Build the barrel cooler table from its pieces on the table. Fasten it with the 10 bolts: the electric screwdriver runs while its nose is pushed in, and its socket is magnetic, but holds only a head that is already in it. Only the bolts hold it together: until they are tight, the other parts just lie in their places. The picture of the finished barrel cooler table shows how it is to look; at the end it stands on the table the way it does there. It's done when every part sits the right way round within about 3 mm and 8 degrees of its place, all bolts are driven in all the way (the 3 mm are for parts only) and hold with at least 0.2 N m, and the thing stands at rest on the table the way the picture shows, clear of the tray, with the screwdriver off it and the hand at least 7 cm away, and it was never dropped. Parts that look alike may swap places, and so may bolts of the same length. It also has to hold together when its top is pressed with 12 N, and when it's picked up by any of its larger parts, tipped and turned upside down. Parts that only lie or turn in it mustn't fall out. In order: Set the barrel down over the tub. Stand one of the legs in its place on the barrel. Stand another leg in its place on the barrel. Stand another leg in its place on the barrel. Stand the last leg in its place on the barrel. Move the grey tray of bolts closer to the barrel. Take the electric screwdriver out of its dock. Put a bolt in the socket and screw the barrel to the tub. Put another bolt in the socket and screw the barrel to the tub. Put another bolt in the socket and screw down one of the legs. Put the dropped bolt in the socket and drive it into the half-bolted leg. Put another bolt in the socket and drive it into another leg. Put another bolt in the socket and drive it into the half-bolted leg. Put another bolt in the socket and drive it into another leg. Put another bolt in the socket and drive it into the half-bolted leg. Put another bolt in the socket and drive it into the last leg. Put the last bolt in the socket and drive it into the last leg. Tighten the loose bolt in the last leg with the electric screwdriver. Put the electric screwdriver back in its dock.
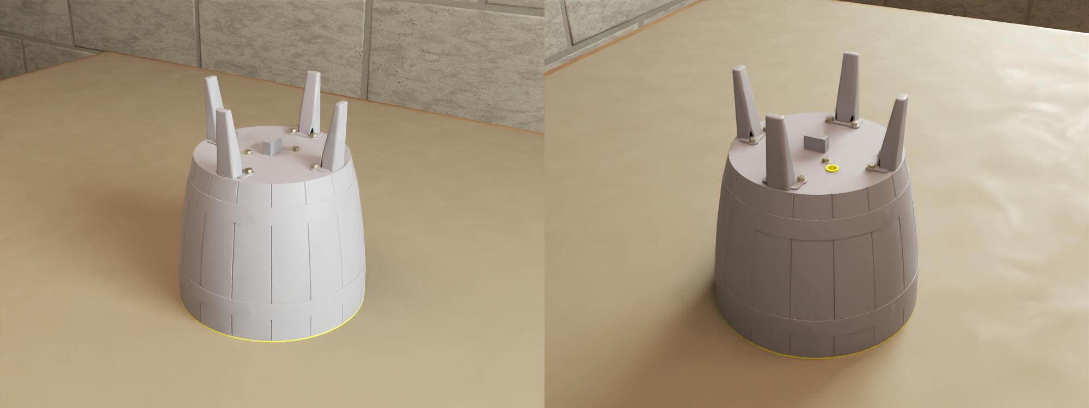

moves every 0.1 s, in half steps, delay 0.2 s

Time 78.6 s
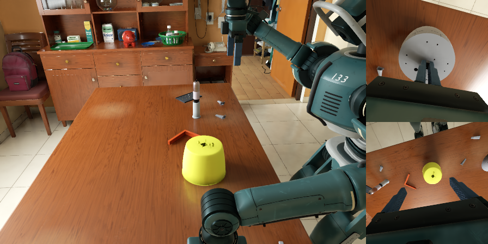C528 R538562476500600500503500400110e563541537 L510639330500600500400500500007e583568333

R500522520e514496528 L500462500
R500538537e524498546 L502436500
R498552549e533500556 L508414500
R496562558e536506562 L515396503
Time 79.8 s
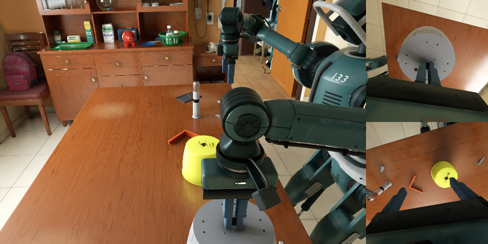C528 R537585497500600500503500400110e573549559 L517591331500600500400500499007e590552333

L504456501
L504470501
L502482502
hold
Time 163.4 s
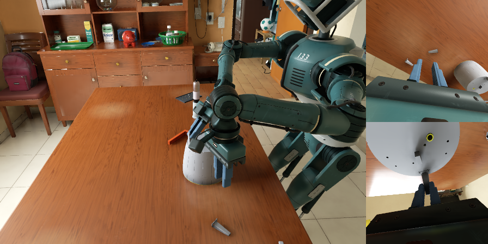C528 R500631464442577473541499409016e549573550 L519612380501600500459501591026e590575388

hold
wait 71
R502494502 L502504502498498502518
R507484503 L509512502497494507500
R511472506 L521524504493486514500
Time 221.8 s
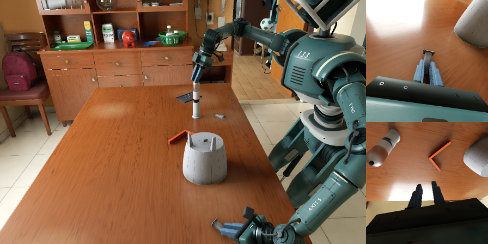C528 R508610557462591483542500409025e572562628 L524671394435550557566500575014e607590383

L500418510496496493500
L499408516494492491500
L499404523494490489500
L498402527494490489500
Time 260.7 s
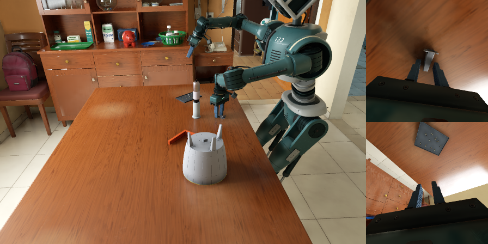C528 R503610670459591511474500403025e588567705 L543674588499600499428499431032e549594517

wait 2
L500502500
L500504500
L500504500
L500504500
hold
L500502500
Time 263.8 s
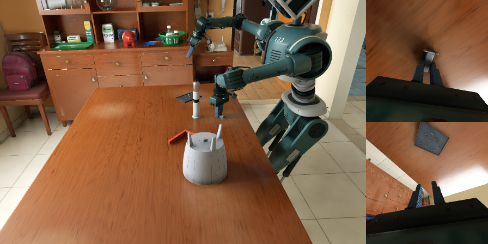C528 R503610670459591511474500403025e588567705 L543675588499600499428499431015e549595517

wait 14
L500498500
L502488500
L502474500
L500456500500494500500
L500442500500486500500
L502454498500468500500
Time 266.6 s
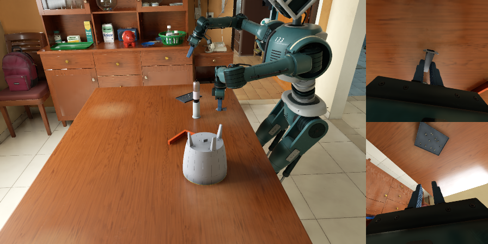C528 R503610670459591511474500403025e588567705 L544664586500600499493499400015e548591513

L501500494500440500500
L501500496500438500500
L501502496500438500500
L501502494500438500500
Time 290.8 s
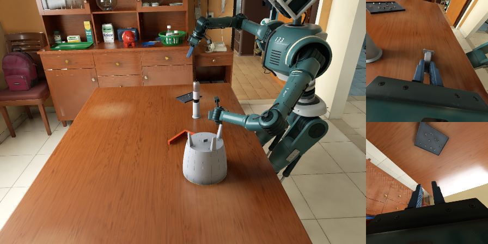C528 R503610670459591511474500403025e588567705 L545673582517550585598500480014e581626479

L496444491496492501500
L487446478488478501500
L480460463477462499500
L475470452471450498500
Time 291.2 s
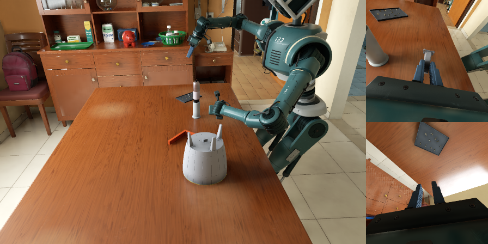C528 R503610670459591511474500403025e588567705 L543662580510554584599500488014e580619473

L474476446471446496500
L474480444472446494500
L474480444471446490500
L474480444471444488500
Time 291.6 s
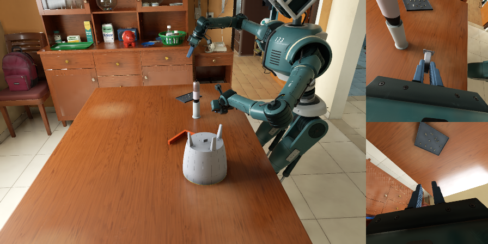C528 R503610670459591511474500403025e588567705 L538657570483570569597499525014e580608465

L476480444472444485500
L478480443474444483500
L482480443475446481500
L482478443477446478500
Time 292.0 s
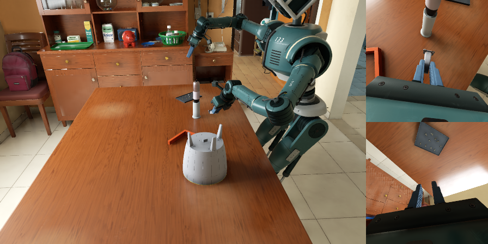C528 R503610670459591511474500403025e588567705 L534653559469582547582499557014e580606464

L484478444480446476500
L484476444484444473500
L486476446486446472500
L489476447487446470500
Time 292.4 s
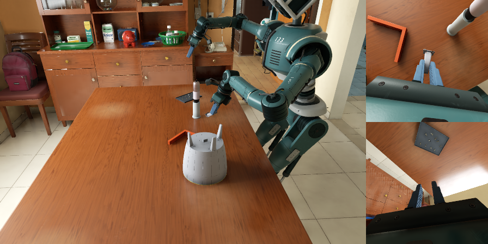C528 R503610670459591511474500403025e588567705 L529648546470594518549498587014e575602467

L491476449489446470500
L491476451494446471500
L491476451496446472500
L489474451498444474500
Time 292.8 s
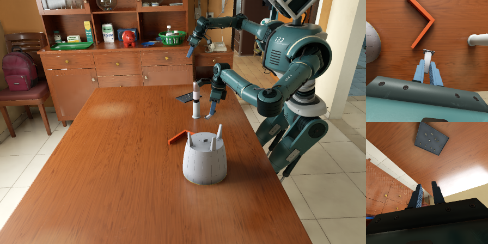C528 R503610670459591511474500403025e588567705 L527642535487599503511499599014e571599469

L489472449501444475500
L487472448504442481500
L487472450505442485500
L487470450505440487500
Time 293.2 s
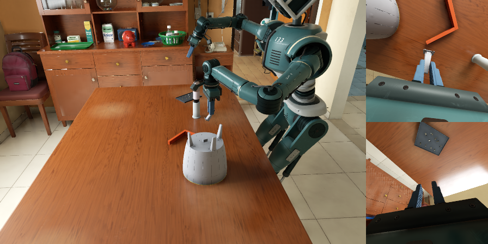C528 R503610670459591511474500403025e588567705 L525637526503600501475499597014e570597468

L485470450507440486500e514478481
L483470450510440488500e515466476
L481470451510440490500
L479470451512440491500
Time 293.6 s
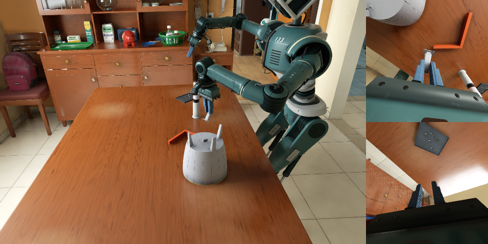C528 R503610670459591511474500403025e588567705 L522631515511599510436500577014e573594465

L479470451512442491500
L477470452513442493500
L478470454513440495500
L477470452516440497500
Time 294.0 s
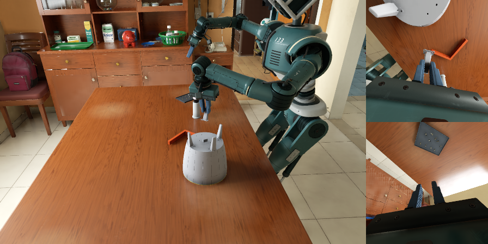C528 R503610670459591511474500403025e588567705 L518625505511597523410500543014e577589460

L478470454516440499500
L475470452514440499500
L475470450515440501500
L475484452515446503500
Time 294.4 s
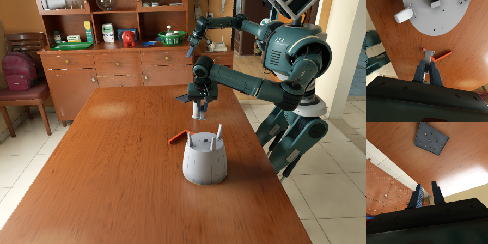C528 R503610670459591511474500403025e588567705 L513618495499593536400499500014e582588456

L479506458513452503500
L486528474507468503500
L494540491502486502500
L498538500
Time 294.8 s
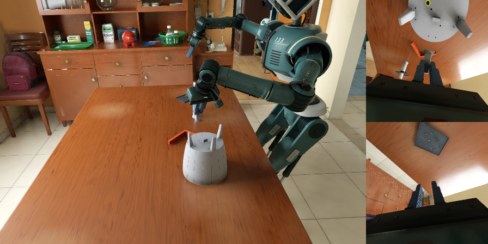C528 R503610670459591511474500403025e588567705 L508618485482589542408500461014e590587452

L500528500
L502514500
hold
L500500500
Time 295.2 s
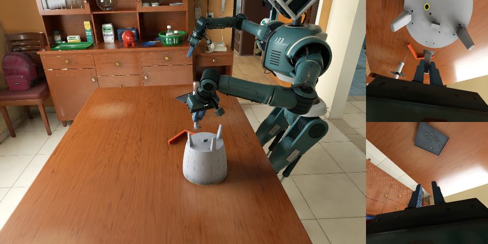C528 R503610670459591511474500403025e588567705 L508624485482589542408500460014e591589452

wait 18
L500502500
L502508498
L503518495502500500500
L505522493
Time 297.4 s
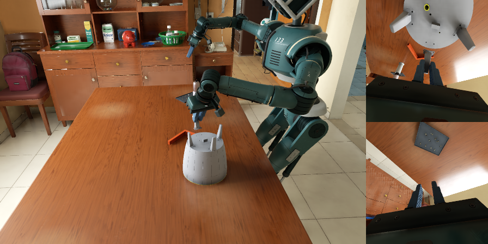C528 R503610670459591511474500403025e588567705 L508624485482589542408500460014e591589452

L507522492
L505518495
L502516500
L500510500
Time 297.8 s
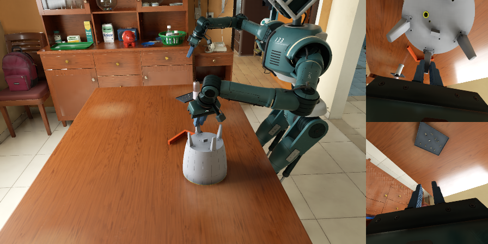C528 R503610670459591511474500403025e588567705 L509629484482589543408500460014e593590451

L498506500
L498504500
L500504500
hold
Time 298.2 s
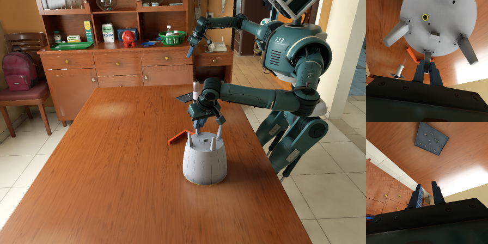C528 R503610670459591511474500403025e588567705 L509630484482589543408500460014e593591451

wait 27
L498502502
hold
hold
hold
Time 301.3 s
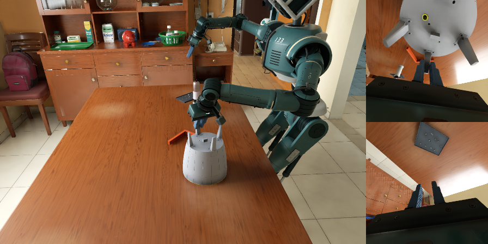C528 R503610670459591511474500403025e588567705 L509631484482589543408500460014e593591451

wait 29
L498502500
L496502501
hold
L497502503
hold
hold
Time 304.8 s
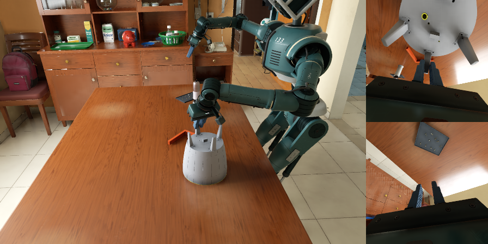C528 R503610670459591511474500403025e588567705 L508631484482589543408500460014e592591451

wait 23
L498502500500500500515
L498502500500500500511
hold
hold
hold
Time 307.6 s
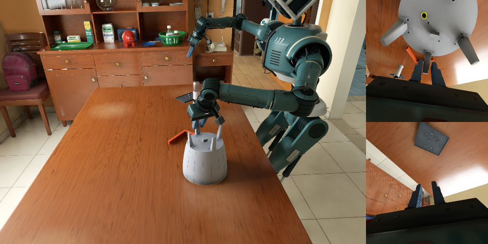C528 R503610670459591511474500403025e588567705 L508631484482589543408500460025e592591452

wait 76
R500500500500500500540
R500502500500506498540 L502492498
R500508500499512496540 L503484495
R502516498496524491540 L502474491
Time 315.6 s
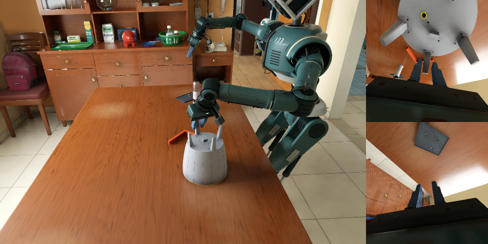C528 R503610670460591511473500404034e588567705 L508630484482589543408500460025e592591452

R503524493493538485540 L504468491
R504530491490548484540 L504458489
R504532491490552484540 L506450490
R505534493488554482540 L504440491
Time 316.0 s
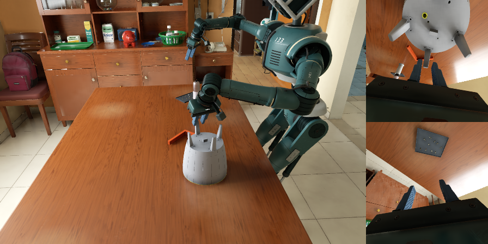C528 R504615669471595515450499414070e582567702 L509624482482589543408500460025e592589451

R502534491484554483500 L504438491
R501534487483554485500e474500483 L505446493
R501532485483554487500 L507460494498500498500e494488501
R501534485483554489500 L509476496495500497500
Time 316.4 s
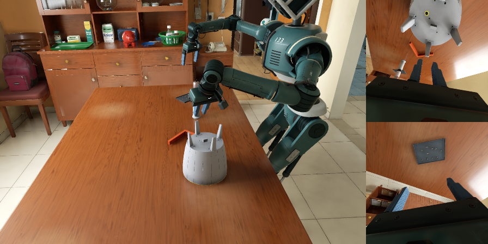C528 R504622667489599513420499440106e575567698 L510612480482589543408500460025e591585451

R501536487482554492500 L512492497493500497500
R499530486485556495500e493506495 L508496500494500499500
R501532487489556496500 L506500499
R499534488494558499500
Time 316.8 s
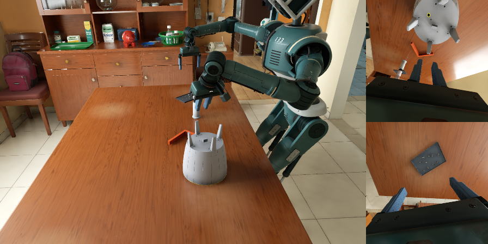C528 R504629664499600503403500476110e572570696 L512608480483591539408500460025e592584451

R498536490496558501500
R498534492498558500500
R498534492500558500500
R498534490500558500500
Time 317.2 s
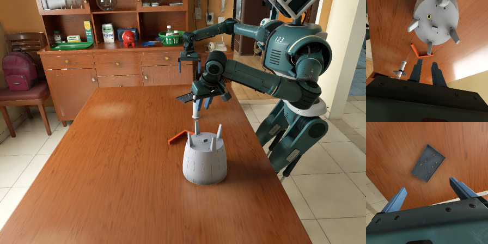C528 R504635662500600500401500513110e571571695 L512609479483591538408500460025e592584451

R497534488500558500500
R500534490500556500500
R498532492500552500500e492504493
R498528492500544500500 Le498502500
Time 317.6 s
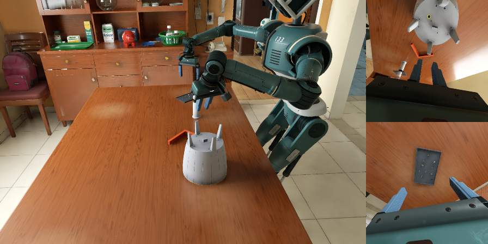C528 R504644659500600500418500557110e569575694 L512608479483591539408500460025e592584451

R497522495500536502500e495504495
R499516496500526500500
R497506497500516500500
R500506498500508500500
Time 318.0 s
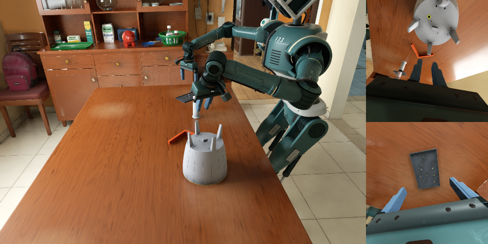C528 R503648658500600500436500577110e568576692 L512608479483591539408500460025e592583451

hold
hold
hold
hold
hold
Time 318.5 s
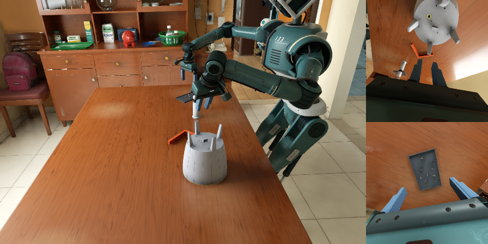C528 R503649658500600500439500579110e567576692 L512608479483591539408500460025e592583451

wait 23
R500508500
R500518500
R498536498
R495552497500498500500
R495562495
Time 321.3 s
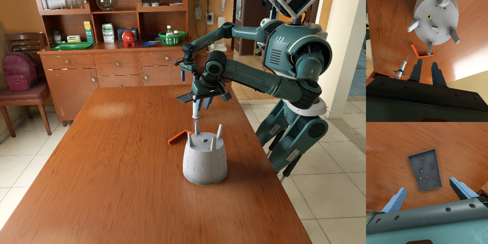C528 R503652658500600500439500579110e567577692 L512608479483591539408500460025e592583451

R497562497498498500500
R500552498
R500544500
R498536500
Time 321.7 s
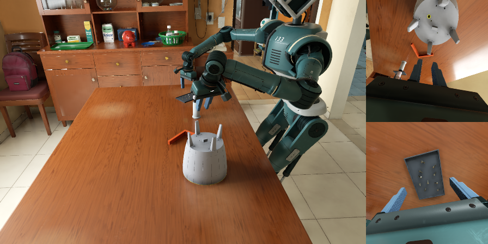C528 R502664657500600499438501578110e565582689 L512608479483591539408500460025e592583451

R498532500
R498526500
R500520500
R500512500
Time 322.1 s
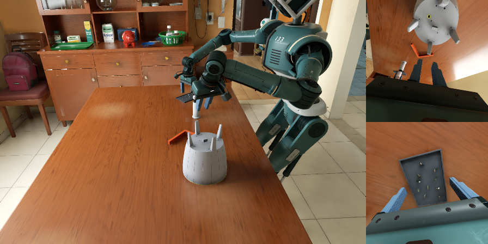C528 R502672657500600499438501578110e564586688 L512608479483591539408500460025e592583451

hold
hold
hold
hold
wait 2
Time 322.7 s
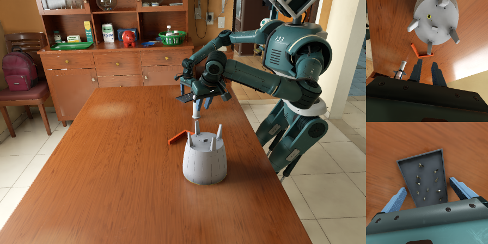C528 R502674657500600499438501578110e563587687 L512608479483591539408500460025e592583451

R500502500
R500504500
hold
R500504498
R500506498
R500506500
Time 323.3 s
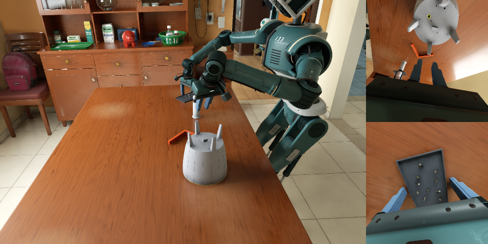C528 R502674657500600499438501578110e563587687 L512608479483591539408500460025e592583451

R500504502
R500504502
R500500500
hold
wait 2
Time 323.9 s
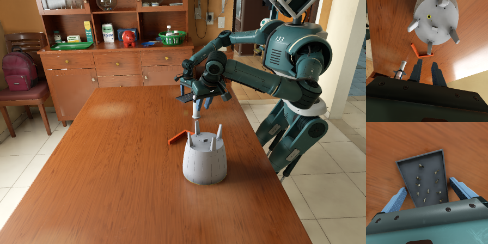C528 R502675657500600499438500578110e563588687 L512608479483591539408500460025e592583451

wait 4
R500500502500500500460
R500500502500500500460
R500500500500500500460
R500500500500500500460
R500500500500500500490
